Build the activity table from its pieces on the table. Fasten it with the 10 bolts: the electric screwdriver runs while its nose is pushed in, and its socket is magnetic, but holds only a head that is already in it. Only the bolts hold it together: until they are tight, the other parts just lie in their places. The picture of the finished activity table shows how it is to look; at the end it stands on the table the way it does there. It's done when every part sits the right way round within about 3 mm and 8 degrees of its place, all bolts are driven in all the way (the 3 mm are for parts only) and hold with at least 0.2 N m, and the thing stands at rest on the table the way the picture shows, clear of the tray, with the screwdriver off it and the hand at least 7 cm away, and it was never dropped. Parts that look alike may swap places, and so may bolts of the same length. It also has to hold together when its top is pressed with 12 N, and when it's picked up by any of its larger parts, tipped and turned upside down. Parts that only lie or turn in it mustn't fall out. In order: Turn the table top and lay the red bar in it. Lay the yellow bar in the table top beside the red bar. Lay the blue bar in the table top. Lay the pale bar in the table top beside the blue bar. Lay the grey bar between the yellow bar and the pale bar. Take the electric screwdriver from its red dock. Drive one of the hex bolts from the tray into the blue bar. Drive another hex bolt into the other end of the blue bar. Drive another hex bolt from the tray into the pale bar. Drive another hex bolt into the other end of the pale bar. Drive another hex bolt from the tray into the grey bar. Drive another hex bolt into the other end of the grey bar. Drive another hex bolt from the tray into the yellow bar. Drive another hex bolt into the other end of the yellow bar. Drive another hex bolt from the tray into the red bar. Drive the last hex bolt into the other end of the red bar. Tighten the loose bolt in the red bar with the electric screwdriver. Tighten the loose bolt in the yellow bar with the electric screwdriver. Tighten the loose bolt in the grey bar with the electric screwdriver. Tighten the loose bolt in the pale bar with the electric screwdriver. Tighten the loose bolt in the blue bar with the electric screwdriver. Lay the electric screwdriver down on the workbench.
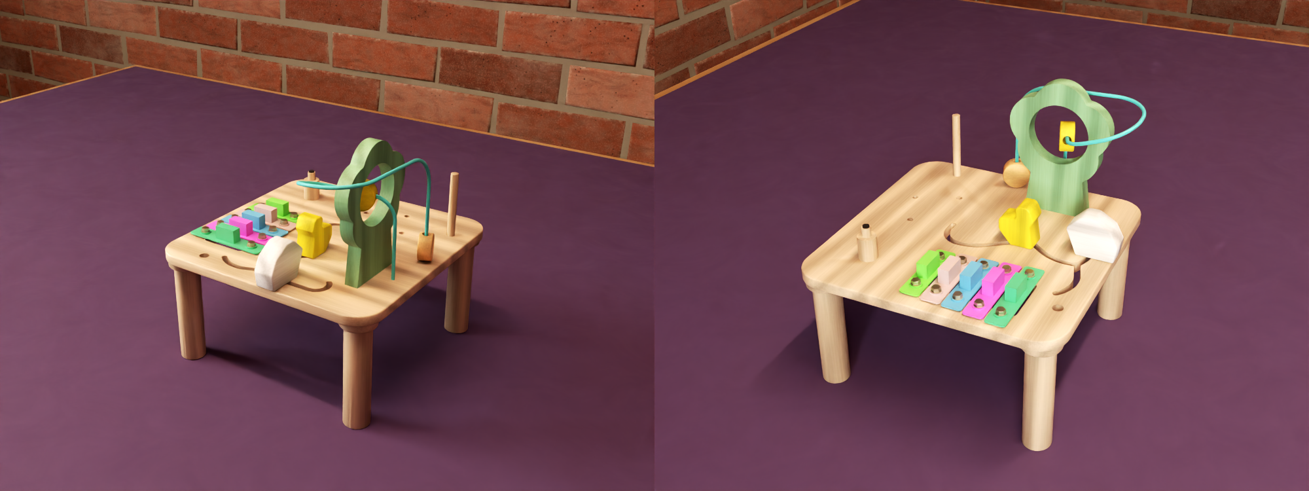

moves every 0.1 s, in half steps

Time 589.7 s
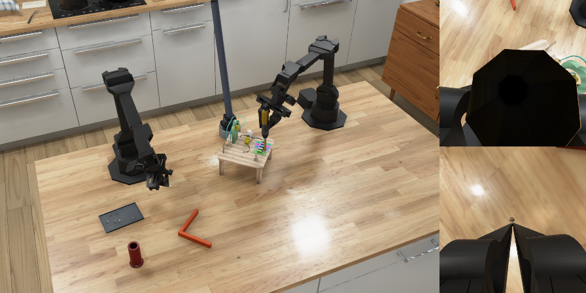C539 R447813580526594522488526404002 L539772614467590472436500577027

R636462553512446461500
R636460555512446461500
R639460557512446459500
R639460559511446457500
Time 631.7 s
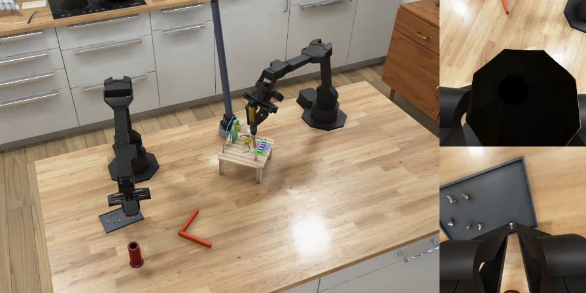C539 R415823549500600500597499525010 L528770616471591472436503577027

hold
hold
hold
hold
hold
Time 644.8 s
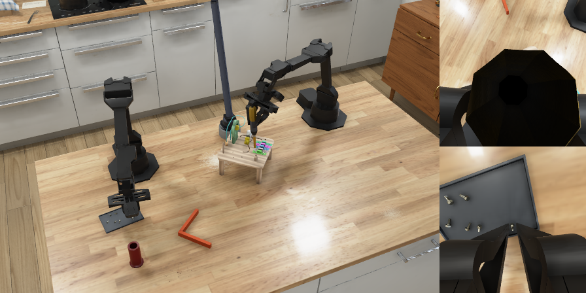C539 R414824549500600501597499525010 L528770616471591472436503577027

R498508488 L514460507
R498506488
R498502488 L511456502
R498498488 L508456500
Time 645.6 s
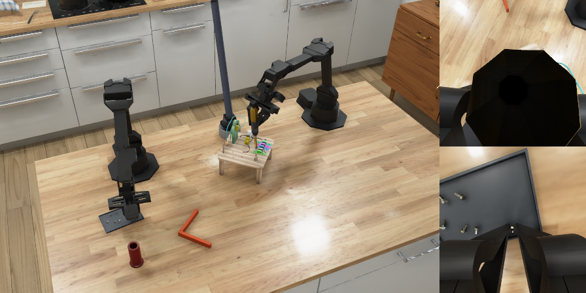C539 R414826548500600501597499525010 L529771617471591472436503577027

L506454499
hold
hold
R498492492 L506454499
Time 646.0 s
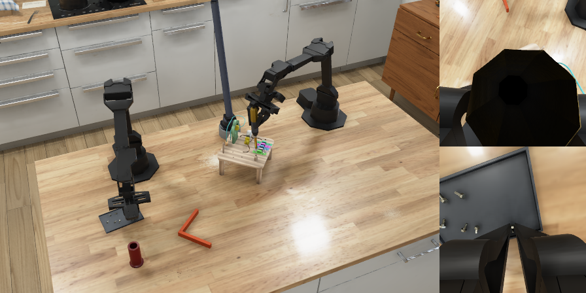C539 R414826548500600501597499525006 L529772617471591472436503577027

R497488495 L506456499
R496484499 L504456499
R493486508 L504456499
R491488516 L504456497
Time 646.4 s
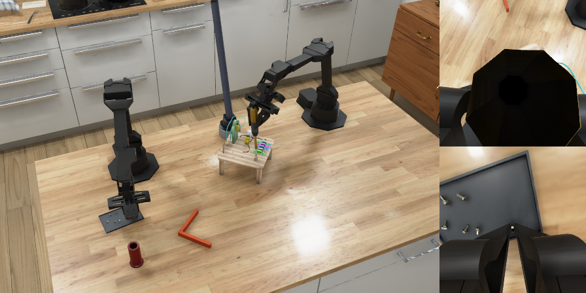C539 R414826549500600501597499525006 L529772617470591472436503577027

R491490516 L504458497
R492490512
hold
R498490498496500499514
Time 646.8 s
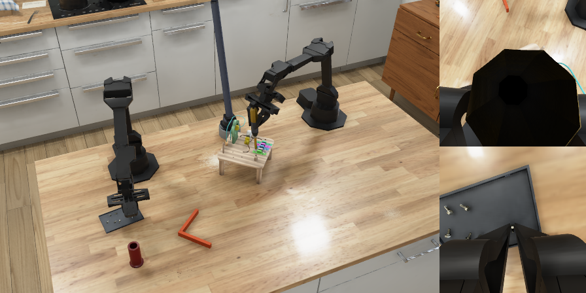C539 R413826552500600501597499525007 L529772617470591472436503577027

R499490494496500499504
hold
hold
R499488494
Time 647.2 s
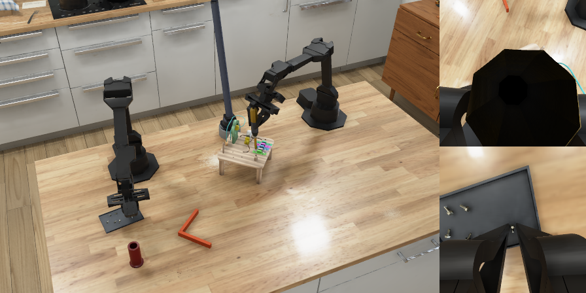C539 R413826552500600501597499525010 L529772617470591472436503577027

R499486496
R499482494
R503476485
R508474478
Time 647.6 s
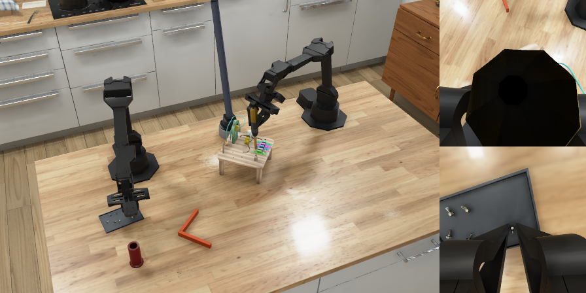C539 R413826552500600502597499525010 L529772617470591472436503577027

R510474469
R509476467494500499500
hold
L504458499
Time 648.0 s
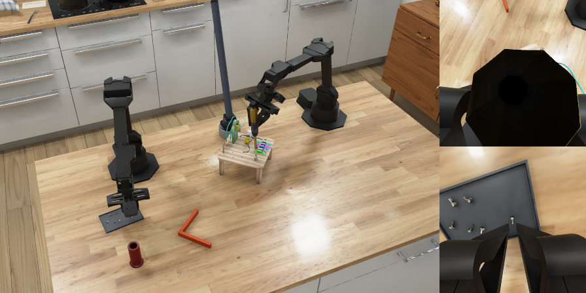C539 R414824549500600501597499525010 L529772617470591472436503577027

hold
R505492487
hold
hold
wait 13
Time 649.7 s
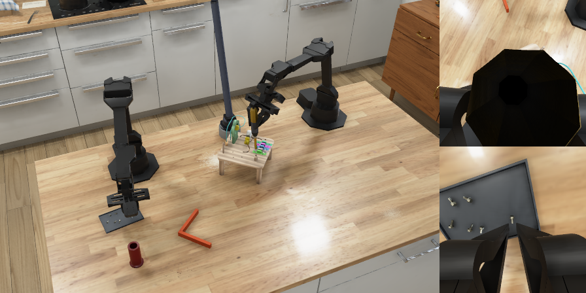C539 R414824549500600501597499525010 L529772617470591472436503577027

hold
hold
hold
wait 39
R504492489496500501503
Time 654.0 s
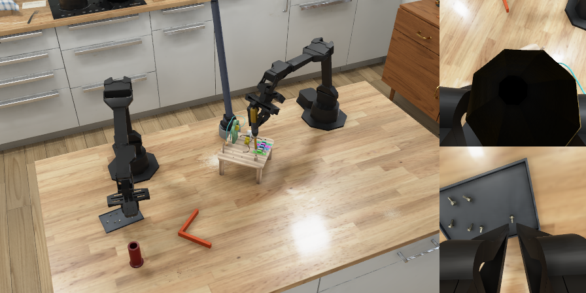C539 R414824549500600501597499525010 L529772617470591472436503577027

R501498494
R498506498496500499496 L504456499
R496512501 L504454501
R496518503 L505452505
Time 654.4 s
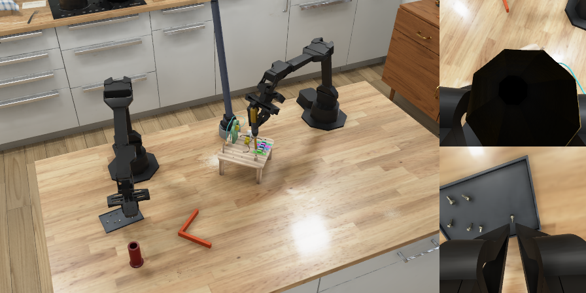C539 R414825549500600500597500525008 L529772617470591472436503577027

R494516501 L507450505
L508450507
R498504498 L504450507
L500452510
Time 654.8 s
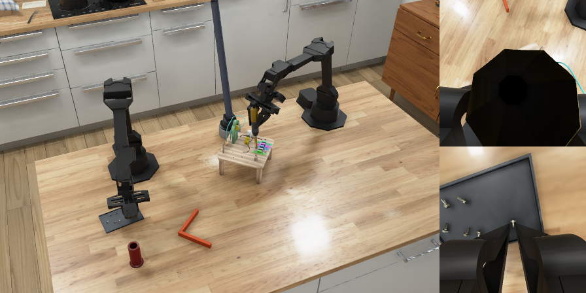C539 R413827549501600500597499525008 L530772617470591472436503577027

hold
R500500498498500500492 L500454508
hold
L499454506
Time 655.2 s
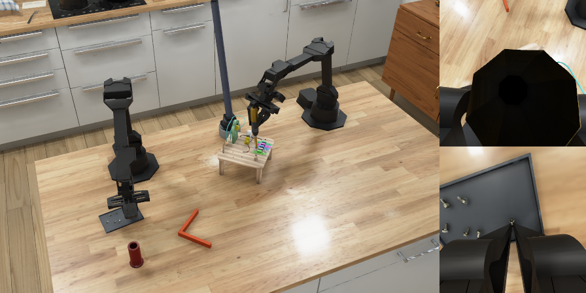C539 R413827549501600500597499525002 L530772618470591471436503577027

hold
L499456506
hold
L499458506
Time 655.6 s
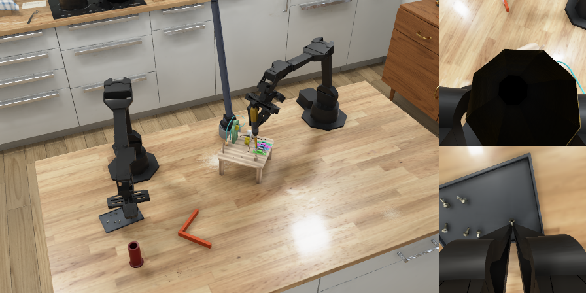C539 R413827549501600500597499525002 L530772618470591472436503577027

hold
L499458504
hold
L497460505
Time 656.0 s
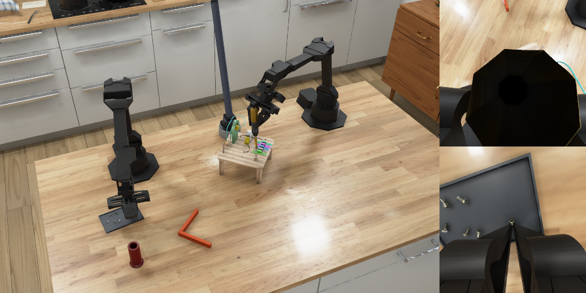C539 R413827549501600500597499525002 L530772618470591471436503577027

hold
hold
hold
hold
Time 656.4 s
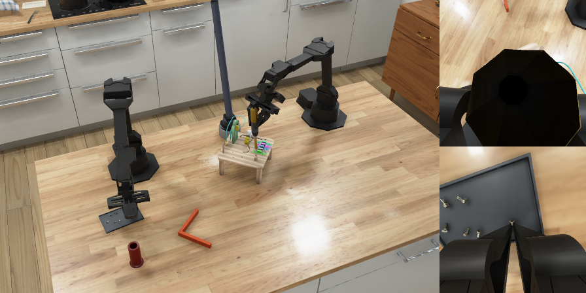C539 R413827549501600500597499525002 L530772618470591471436503577027

hold
hold
hold
hold
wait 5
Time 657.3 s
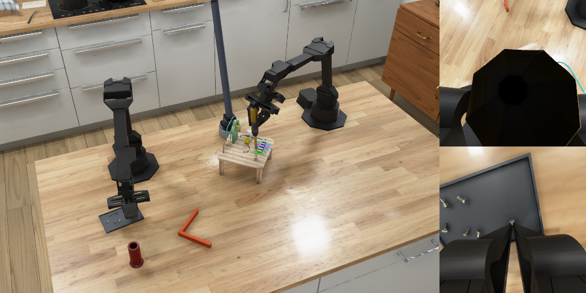C539 R413827549501600500597499525002 L530772618470591471436503577027

hold
L499460504
hold
hold
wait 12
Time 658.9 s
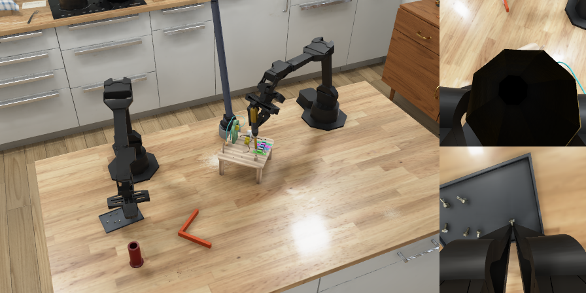C539 R413827549501600500597499525002 L530772618470591471436503577027

hold
hold
hold
hold
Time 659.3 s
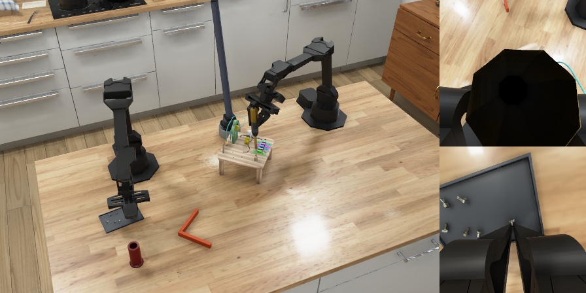C539 R413827549501600500597499525002 L530772618470591471436503577027

hold
hold
hold
hold
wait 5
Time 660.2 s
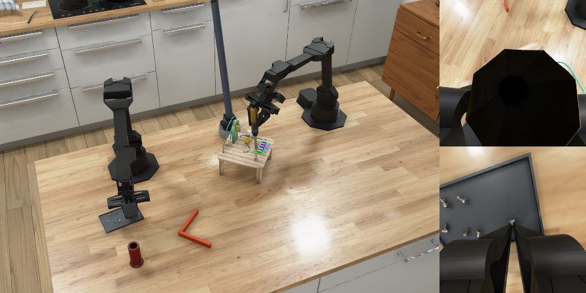C539 R413827549501600500597499525002 L530772618470591471436504577027

hold
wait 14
R498490492498500500500
R499476484494500499500
R502462481
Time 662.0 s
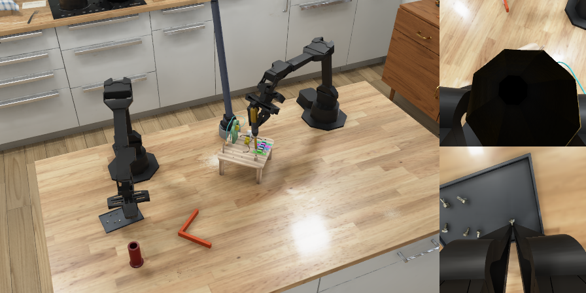C539 R413827550501600500597499525002 L530772618470591471436504577027

R504452481491502498500
R511446483
R519450492493504495500
R537458509498508492500
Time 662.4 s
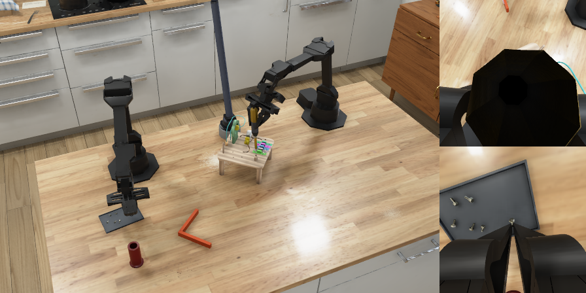C539 R414822549501600500597499524002 L530772618470591471436504577027

R557466527503512487500
R579470543509516484500
R596470555514520479500
R611466562518522478500
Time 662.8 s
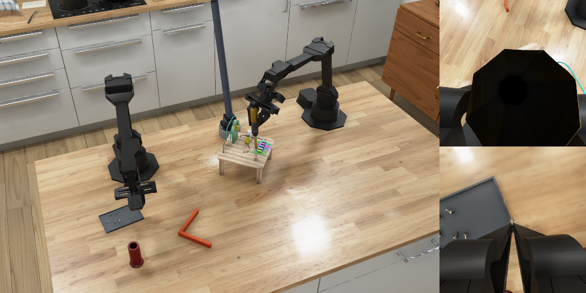C539 R424819555508600505598491516002 L530772618470591471436504577027

R623460560519524475500
R630460563522524477500
R632462566526522476500
R632462566528520478500
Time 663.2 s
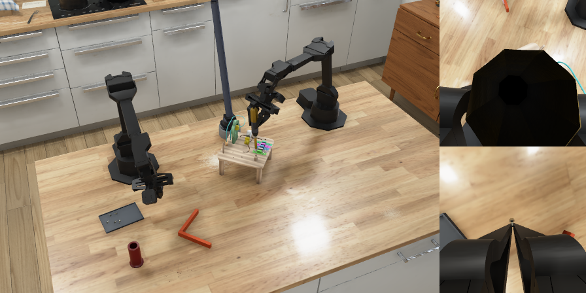C539 R442815566520596517598479500002 L530772618470591471436504577027

R632460564530520479500
R632460566533518483500
R631462567536516484500
R631462568538514486500
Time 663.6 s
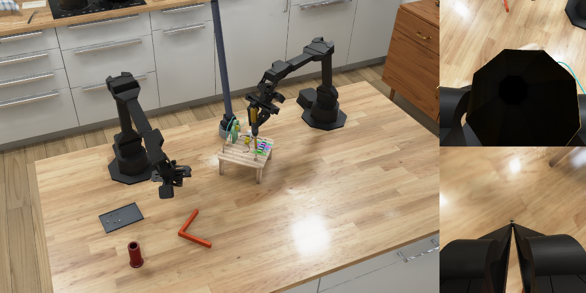C539 R461811578531590532595473485002 L530772618470591471436504577027

R631462568540514485500
R633460568541512489500
R635458570543510491500
R634456574543508493500
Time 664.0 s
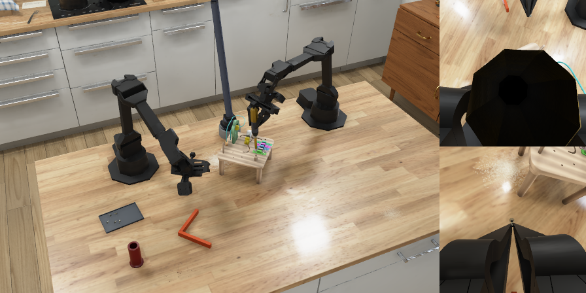C539 R480807589538579549592474471002 L530772618470591471436504577027

R633456576546504494500
R630454575546502496500
R628454573547500500500
R623454570547498502500
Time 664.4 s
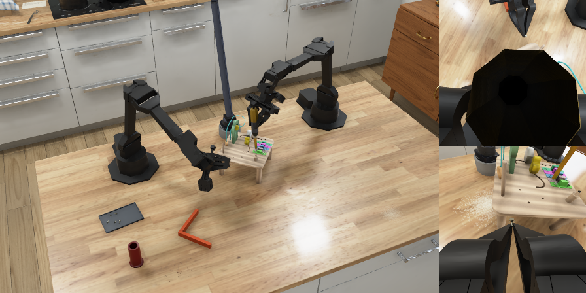C539 R500802601539564566591483463002 L530772618470591471436504577027

R619454569546496503500
R609456563542496503500
R598456557535494503500
R579460547529494502500
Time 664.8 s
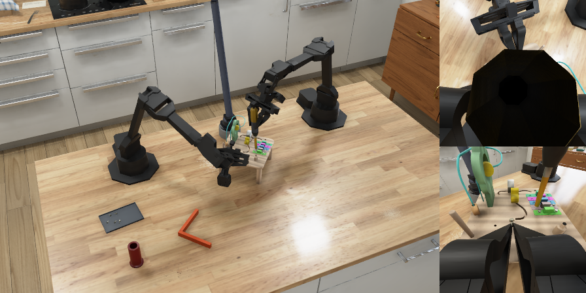C539 R516798611535548580593496462002 L530772618470591471436504577027

R560464534520496500500
R538476523514498499500
R519488514
R510498510
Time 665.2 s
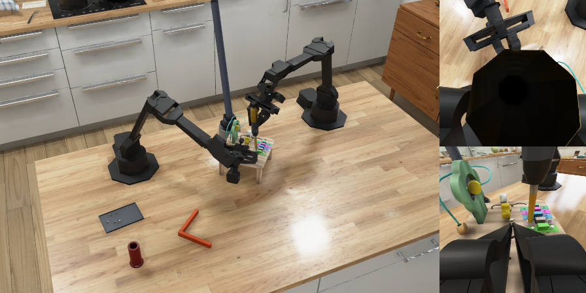C539 R522796616532541585593502464002 L530772618470591471436504577027

R508502511
R506506511
R505508513
R504506511
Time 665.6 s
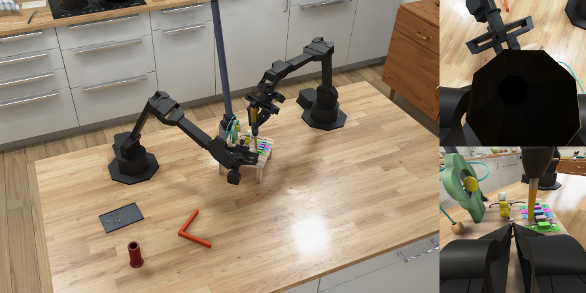C539 R523798617532541585593502464002 L530772618470591471436504577027

hold
R504496507
hold
hold
